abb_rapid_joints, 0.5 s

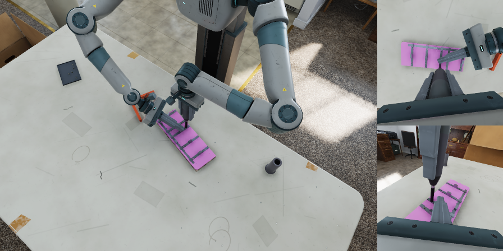R joints 75 12 -123 87 -1 18 -116, 476 181 47, -23 84 -48, 96 26 0, 0. L joints 65 45 -78 130 -107 97 -98, 445 191 140, -1 0 -100, -1 -100 0, 37. Torso joints 749. Base. Camera 890 502 1056, -39 -26 -88, -60 80 3
T_ROB_R: MoveAbsJ [75.1,12.1,-122.8,87.0,-1.3,18.4,-115.9], vmax, fine, tool0;
T_ROB_R: g_MoveTo 0.0;
T_ROB_L: MoveAbsJ [64.7,44.7,-77.8,130.1,-107.0,97.0,-97.8], vmax, fine, tool0;
T_ROB_L: g_MoveTo 37.1;
Set_torso [748.7];
Set_base [0.0,0.0,0.0];

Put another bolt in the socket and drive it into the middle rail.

T_ROB_R: MoveAbsJ [75.2,11.7,-123.4,86.7,-1.3,18.0,-115.6], vmax, fine, tool0;
T_ROB_L: MoveAbsJ [65.3,44.9,-77.3,130.5,-106.2,97.3,-97.6], vmax, fine, tool0;
T_ROB_L: g_MoveTo 0.4;
Set_base [0.0,0.1,0.0];
